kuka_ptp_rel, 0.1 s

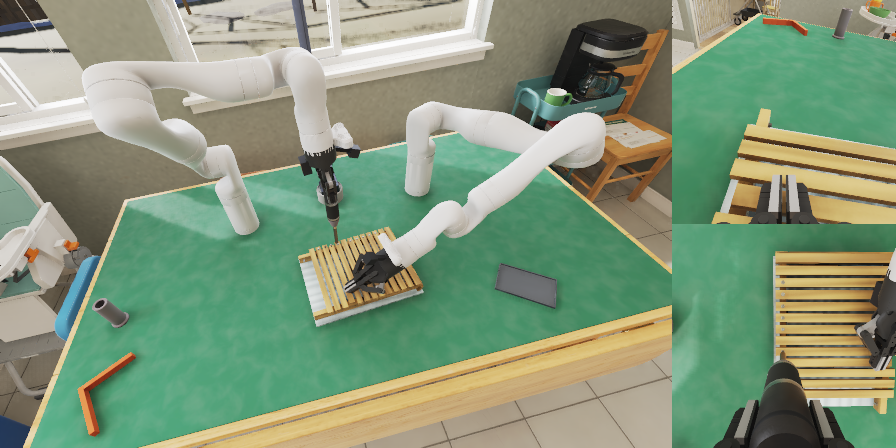R joints -3 43 -97 103 -136 -82 -6, 283 -32 268, 1 6 -100, 100 8 1, 36. L joints -26 79 -62 117 3 -2 78, 457 -21 69, 7 -86 -50, -98 -16 15, 3. Camera 908 -95 795, -69 8 -72, 21 97 -10

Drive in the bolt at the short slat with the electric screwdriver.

R: PTP_REL {A1 -0.88, A2 -0.10, A3 -0.54, A4 0.21, A5 -0.20, A6 -0.17, A7 0.36}
R: GRIP(26.7)
L: GRIP(7.0)
